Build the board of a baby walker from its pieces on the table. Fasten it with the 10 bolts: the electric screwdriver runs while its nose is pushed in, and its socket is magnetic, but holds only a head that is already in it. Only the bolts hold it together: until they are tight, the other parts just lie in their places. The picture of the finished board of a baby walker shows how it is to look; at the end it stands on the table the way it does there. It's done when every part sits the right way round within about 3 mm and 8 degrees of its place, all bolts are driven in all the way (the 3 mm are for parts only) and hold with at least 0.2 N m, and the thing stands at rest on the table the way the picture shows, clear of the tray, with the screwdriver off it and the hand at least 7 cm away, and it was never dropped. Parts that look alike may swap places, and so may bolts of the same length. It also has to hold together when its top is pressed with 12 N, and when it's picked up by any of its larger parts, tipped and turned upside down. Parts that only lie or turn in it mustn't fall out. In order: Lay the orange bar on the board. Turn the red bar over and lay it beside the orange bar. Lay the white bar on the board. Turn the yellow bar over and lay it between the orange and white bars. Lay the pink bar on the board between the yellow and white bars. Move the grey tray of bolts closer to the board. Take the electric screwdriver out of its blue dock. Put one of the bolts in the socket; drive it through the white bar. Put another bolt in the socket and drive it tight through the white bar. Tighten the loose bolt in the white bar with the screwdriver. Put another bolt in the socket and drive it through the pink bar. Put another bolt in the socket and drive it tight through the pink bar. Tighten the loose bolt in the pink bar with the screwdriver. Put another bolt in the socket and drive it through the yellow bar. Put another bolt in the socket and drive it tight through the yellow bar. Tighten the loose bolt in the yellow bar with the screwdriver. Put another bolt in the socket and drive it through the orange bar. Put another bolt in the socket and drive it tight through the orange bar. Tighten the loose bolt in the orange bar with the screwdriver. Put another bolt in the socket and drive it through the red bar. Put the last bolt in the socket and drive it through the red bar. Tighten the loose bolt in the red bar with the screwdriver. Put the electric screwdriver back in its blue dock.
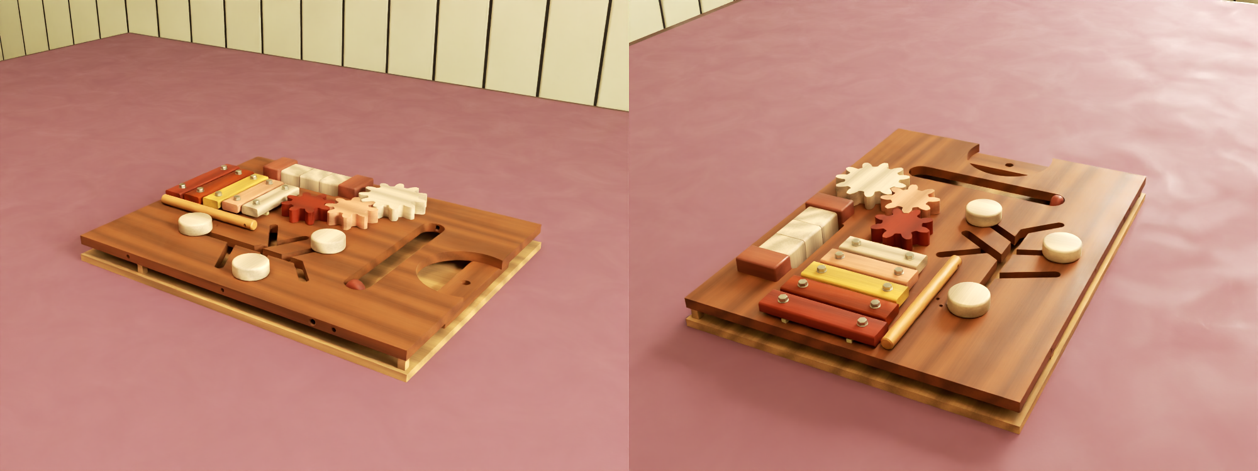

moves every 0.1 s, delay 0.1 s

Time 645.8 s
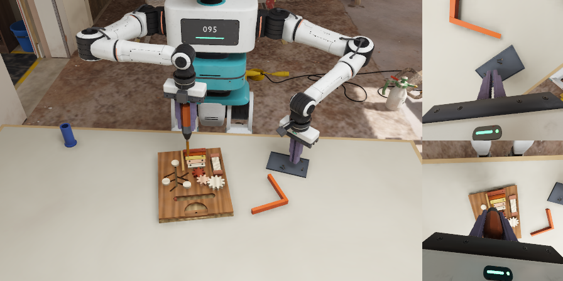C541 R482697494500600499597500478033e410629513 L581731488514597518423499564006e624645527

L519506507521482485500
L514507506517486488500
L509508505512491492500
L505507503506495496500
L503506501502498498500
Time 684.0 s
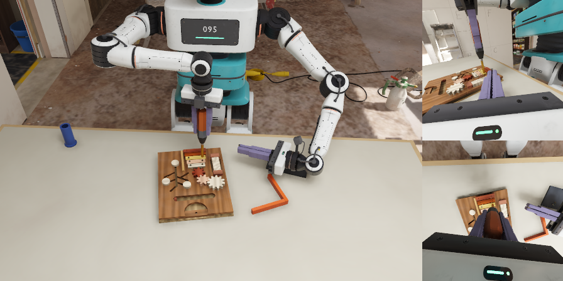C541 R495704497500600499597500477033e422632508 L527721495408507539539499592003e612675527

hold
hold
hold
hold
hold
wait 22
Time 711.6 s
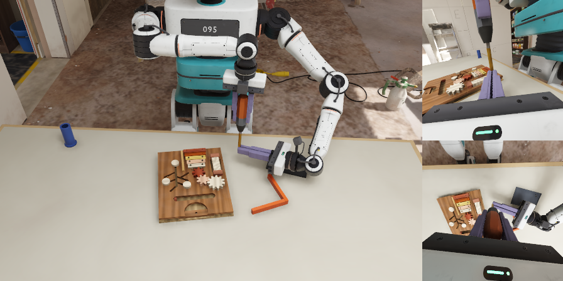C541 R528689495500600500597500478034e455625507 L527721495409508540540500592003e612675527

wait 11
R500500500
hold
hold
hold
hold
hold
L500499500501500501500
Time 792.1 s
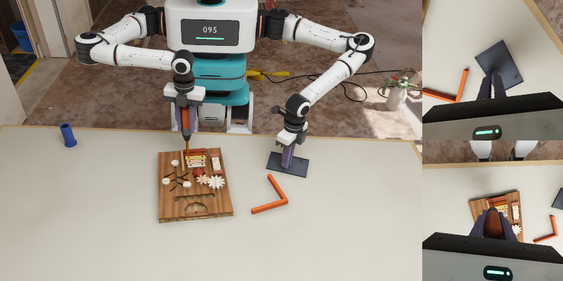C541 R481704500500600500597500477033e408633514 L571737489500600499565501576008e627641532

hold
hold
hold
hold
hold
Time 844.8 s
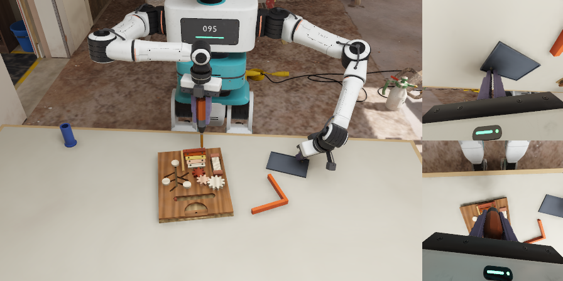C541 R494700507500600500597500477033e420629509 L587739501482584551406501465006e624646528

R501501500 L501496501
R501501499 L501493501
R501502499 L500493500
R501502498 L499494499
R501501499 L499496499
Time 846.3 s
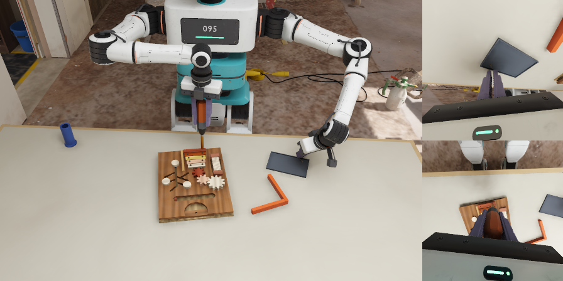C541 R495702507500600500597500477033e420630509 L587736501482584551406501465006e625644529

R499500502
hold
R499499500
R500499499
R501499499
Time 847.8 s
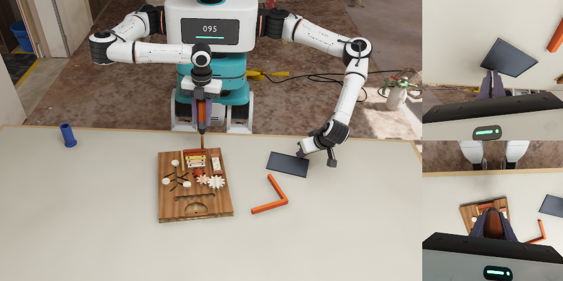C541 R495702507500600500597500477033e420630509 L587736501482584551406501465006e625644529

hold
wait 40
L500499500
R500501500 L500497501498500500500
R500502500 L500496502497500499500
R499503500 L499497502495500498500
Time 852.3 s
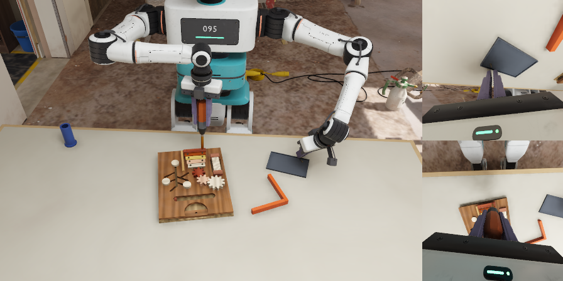C541 R495702507500600500597500477033e420630509 L587735502482585549406500465006e626643530

R499504500 L499499502494500497500
L499501502493500497500
L500503502494500498500
L500505501
R500503500 L500505499499500500500
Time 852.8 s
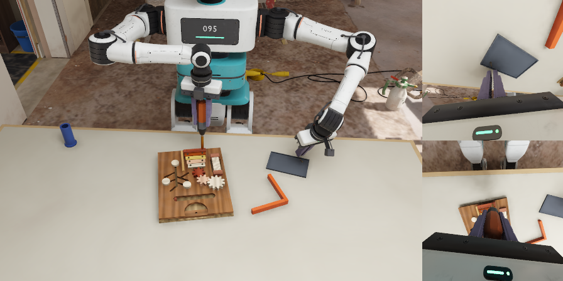C541 R495703507500600499597500477033e420630509 L587736502486591540406501465006e629642535

hold
hold
R500503500
hold
hold
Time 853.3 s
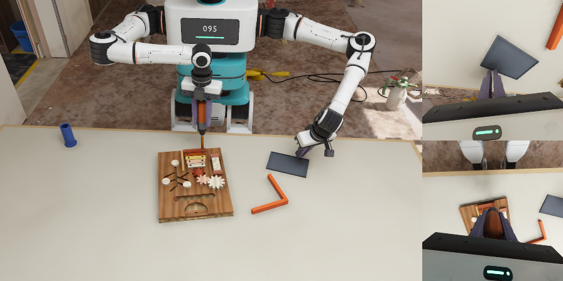C541 R495703507500600500597500477033e420630509 L587737502486591540406500465006e629642535

hold
hold
R499503500
hold
R499504500
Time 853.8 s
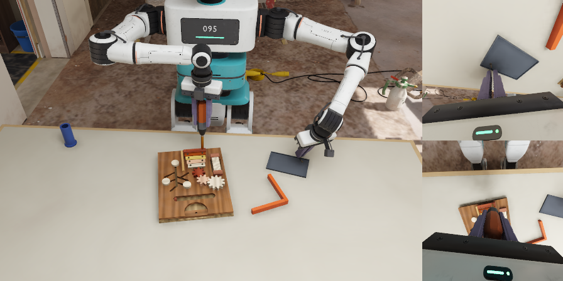C541 R495703507500600500597500477033e420631509 L587737502486591540406500465006e629642535

hold
hold
hold
hold
hold
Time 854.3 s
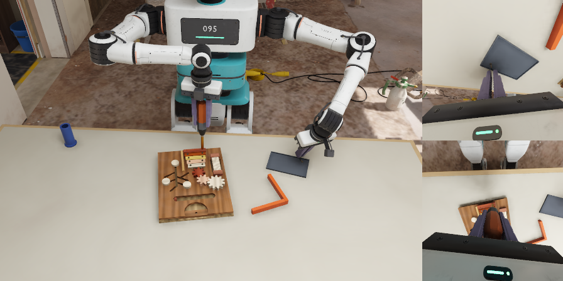C541 R495703507500600500597500477033e420631509 L587737502486591540406500465006e629642535

hold
hold
hold
hold
hold
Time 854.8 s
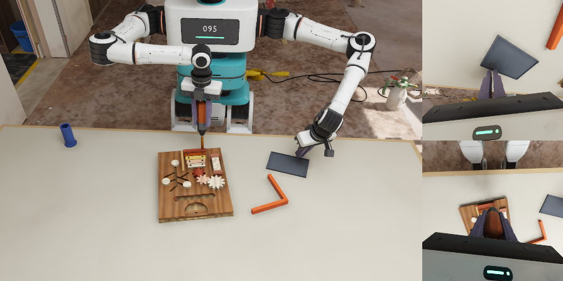C541 R495703507500600500597500477033e420631509 L587737502486591540406500465006e629642535

hold
hold
hold
hold
hold
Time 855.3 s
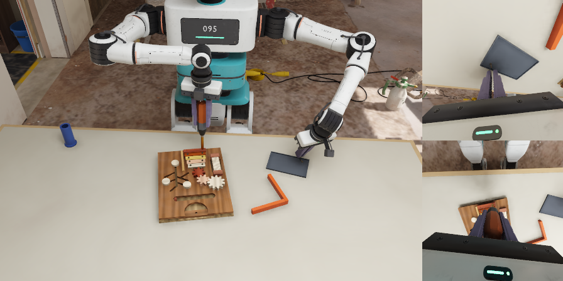C541 R495703507500600500597500477033e420631509 L587737502486591540406500465006e629642535

R500502501
hold
R500501501
R500499500
R500499500
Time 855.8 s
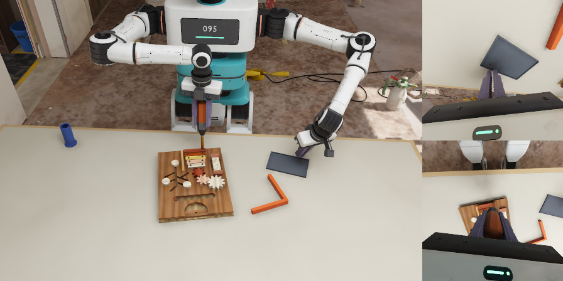C541 R495703507500600499597500477033e420630509 L587737502486591540406500465006e629642535

hold
R500499500
hold
hold
hold
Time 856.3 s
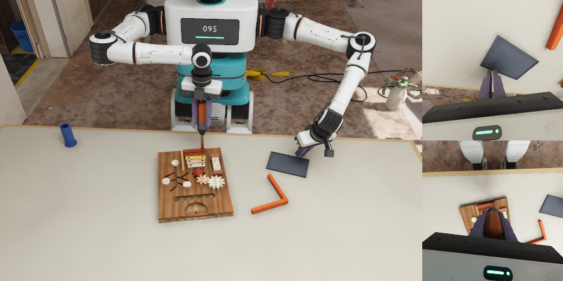C541 R495703507500600500597500477033e420630509 L587737502486591540406500465006e629642535

hold
hold
hold
hold
hold
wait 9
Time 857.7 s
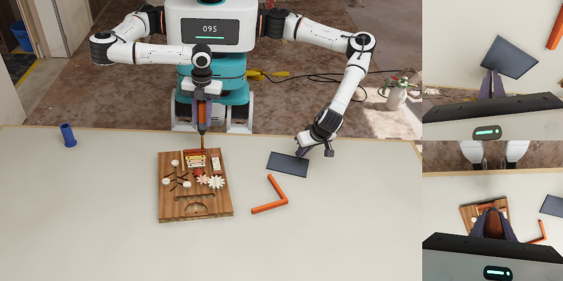C541 R495703507500600500597500477033e420631509 L587737502486591540406500465006e629642535

hold
hold
hold
hold
hold
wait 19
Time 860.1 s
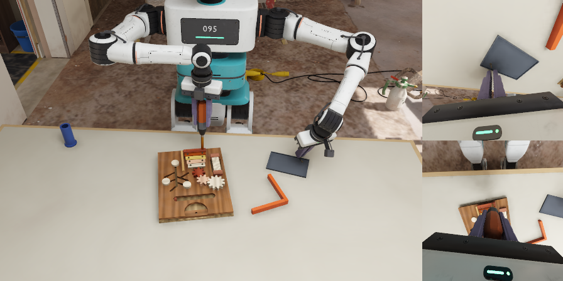C541 R495703507500600500597500477033e420631509 L587737502486591540406500465006e629642535

hold
hold
hold
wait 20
L501501499
L501502498
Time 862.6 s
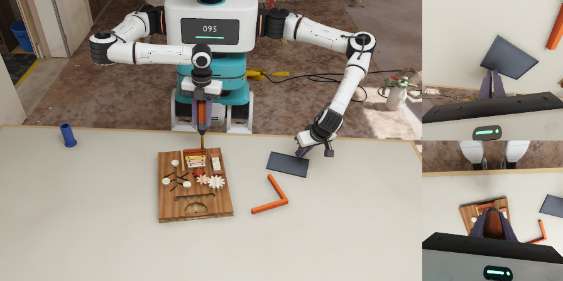C541 R495703507500600500597500477033e420631509 L587737502486591540406500465006e629642535

R500500500 L501504497
R500500500500499500500 L501506497
R500500500500498500500 L501507498
R500499501500497500500 L501506499
R500498501500497500500 L501504500
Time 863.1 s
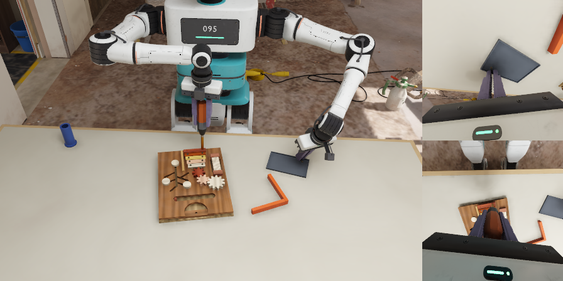C541 R495703507500600500598500480033e420631509 L587740501486591540406500465006e628644533

R499497500501498500500 L500503500
R500495500501499500500
R500494500
R501495500
hold
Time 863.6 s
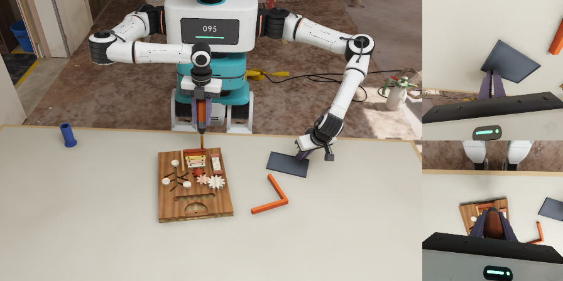C541 R495701507500600500598500482033e420630509 L587740501486591540406501465006e628644533

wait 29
L500501499
L500499500
L500496500
L499492500
L499492499
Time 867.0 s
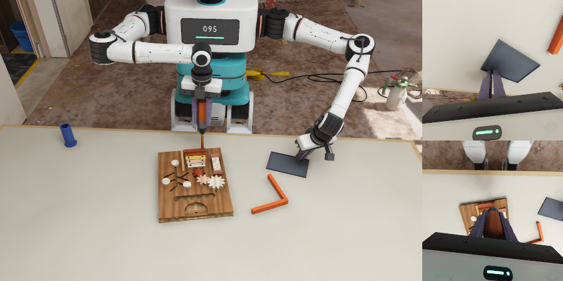C541 R495701507500600500598500482033e420630509 L587738501486591540406501465006e628643534

L500494499
hold
L500499500
hold
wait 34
L500498500499500500500
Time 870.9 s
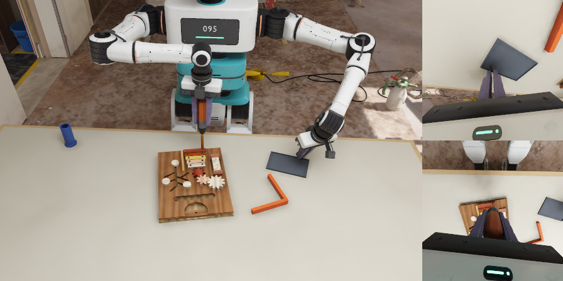C541 R495701507500600500598500482033e420630509 L587737500486591540406500465006e629643534

L500495501497500499500
L500494502494500498500
L500497503492500497500
L499501503491500497500
L499505503493500497500
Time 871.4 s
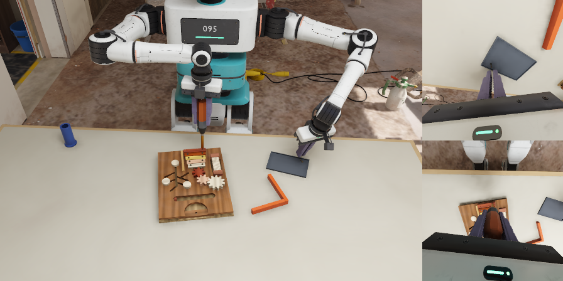C541 R495701507500600500598500482033e420630509 L587735501489595529406500465006e632641540

L500506501
L500504500499500500500
hold
L500500501
hold
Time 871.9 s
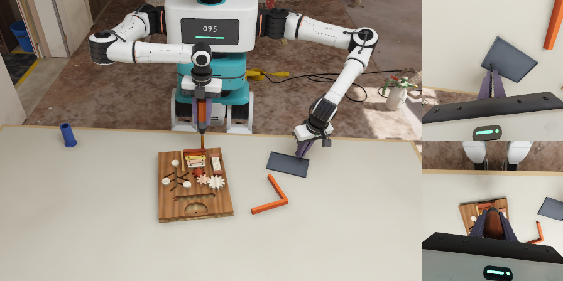C541 R495701507500600500598500482033e420630509 L587737502491596526406500465006e633641541

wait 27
L500501499
L501502499
L501504498
L501506498
L501507498
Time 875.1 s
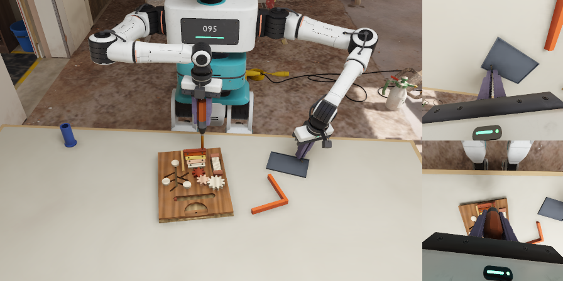C541 R495701507500600500598500482033e420630509 L587738501491596526406500465006e632642540

L501507499e498498496
L501506500
hold
L500503500
hold
hold
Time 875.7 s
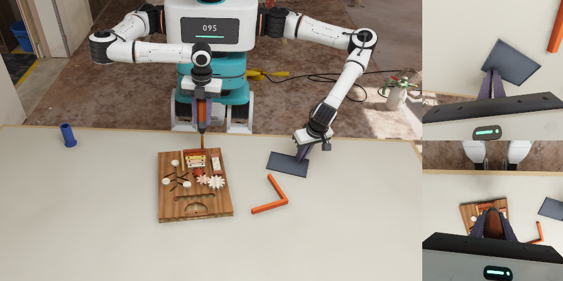C541 R495701507500600500598500482033e420630509 L587740501491596526406500465006e632641539

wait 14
L500502499
L500500499
L501497499
L501493500
L500491500
L500493500
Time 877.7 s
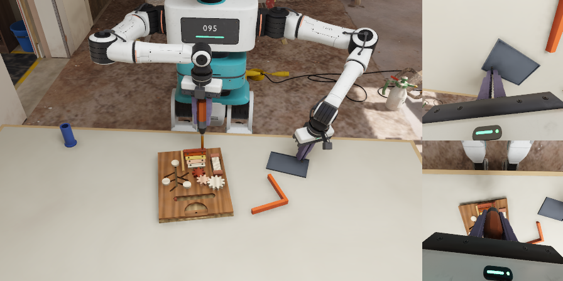C541 R495701507500600500598500482033e420630509 L588738501491596526406500465006e632641540

L500496500
hold
hold
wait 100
L500500500500500500509
L500500499498503500500
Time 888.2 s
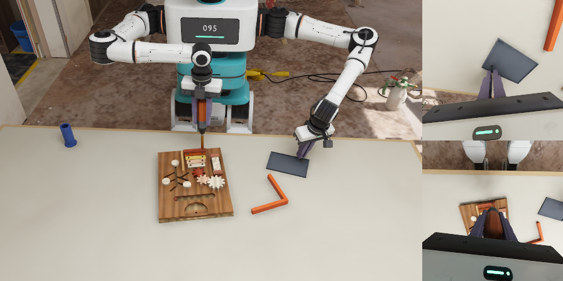C541 R495701507500600500598500482033e420630509 L588737501491596526406500465006e632640540

L501501498496507500500
L501502496494514499500
L501502494491520499500
L501502493489523499500
L502501492488524500500
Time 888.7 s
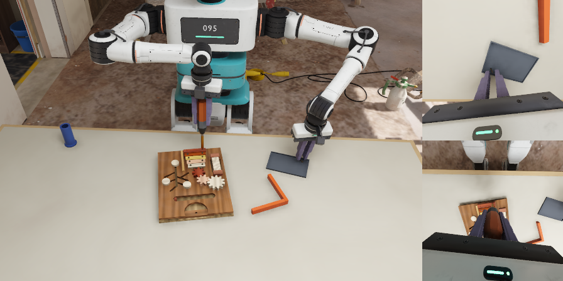C541 R495701507500600500598500482033e420630509 L588737498498599514400498494015e633640542

L501502492489522500500
L501504493491518499500
L501506496494512499500
L500506498497506500500
L500505499
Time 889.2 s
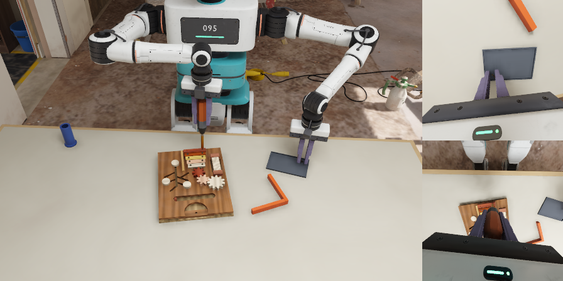C541 R495701507500600500598500482033e420630509 L588740495500600500403500523015e635641546

L500505500
L500504500500500500500
L500502500
L500501500
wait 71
L500501500500500500497
hold
hold
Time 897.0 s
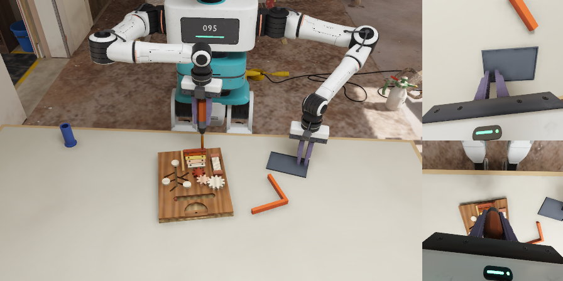C541 R495701507500600500598500482033e420630509 L588741495500600500403500523015e634641545

L500501500500500500508
L500501500500500500497
hold
hold
L500501500500500500508
L500501500500500500497
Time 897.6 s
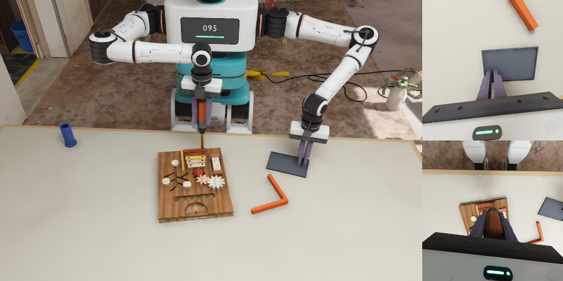C541 R495701507500600500598500482033e420630509 L588741495500600500403500523008e634641545

hold
hold
L499501501500500501497
L500501500500500500497
hold
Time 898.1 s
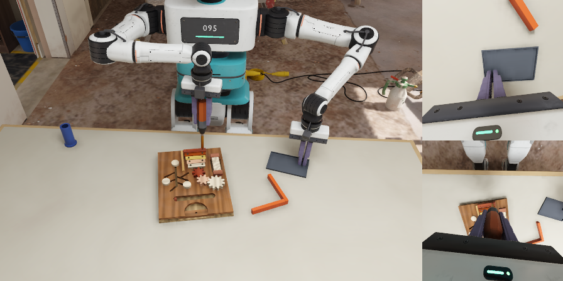C541 R495701507500600500598500482033e420630509 L588741495500600500403500523006e634641545

hold
L500501500500500500508
hold
hold
hold
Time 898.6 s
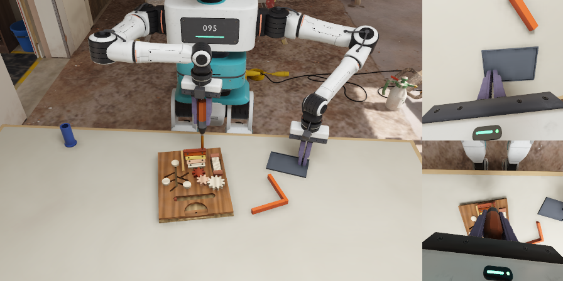C541 R495701507500600500598500482033e420630509 L588741495500600500403500523007e634641545

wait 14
L499500500
L498500499
L497499498
L495499495
L493499493
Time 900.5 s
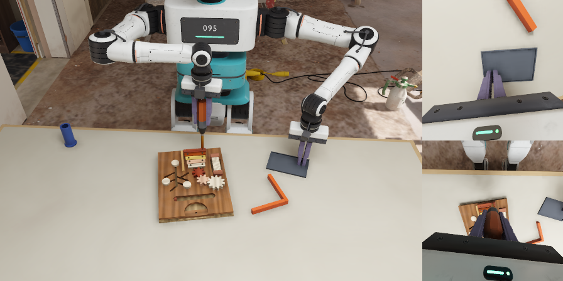C541 R495701507500600500598500482033e420630509 L587741493500600500403500523007e634641544

L492500493
L492500494
L493500494e496497491
L494500495
L495501497
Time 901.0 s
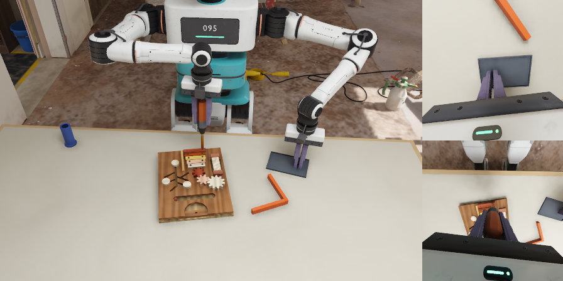C541 R495701507500600500598500482033e420630509 L583741490500600500403500523007e631641538

hold
L500500500499500500515
L500500500499500501507
hold
hold
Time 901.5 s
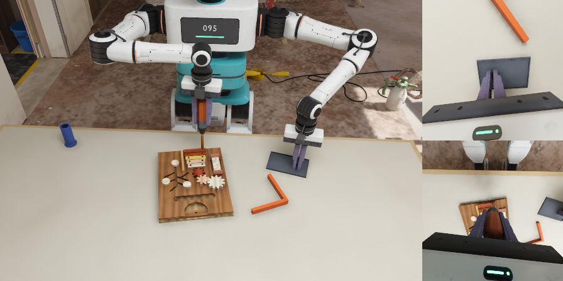C541 R495701507500600500598500482033e420630509 L582741490500600499403500523022e631641538

L500500500500500499497
L500500500
hold
hold
L500500500500500501497
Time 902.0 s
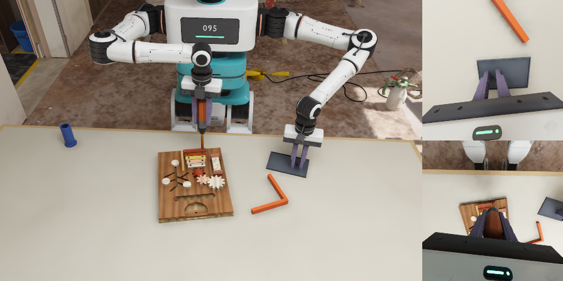C541 R495701507500600500598500482033e420630509 L582741490500600499403501523019e631641538

L500499500
L500497501
L499494503500500499508
L500493505500499499497
L501494507500498500500
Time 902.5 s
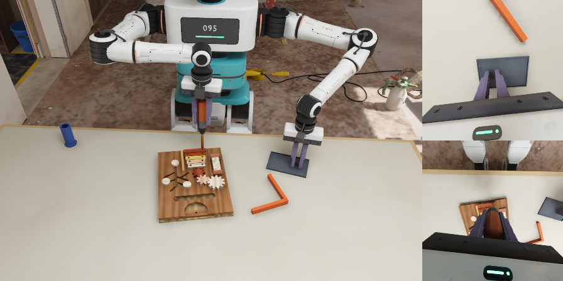C541 R495701507500600500598500482033e420630509 L582739491500600499403501523017e632641539

L503495510
L504497512500498500508
L503499512500497500497
L502500509
L501500505501499500500
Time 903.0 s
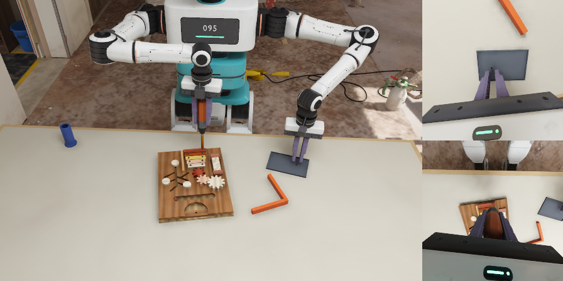C541 R495701507500600500598500482033e420630509 L584738496500600499402500519015e634640545

hold
hold
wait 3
L501500500500500500503
hold
L500500500
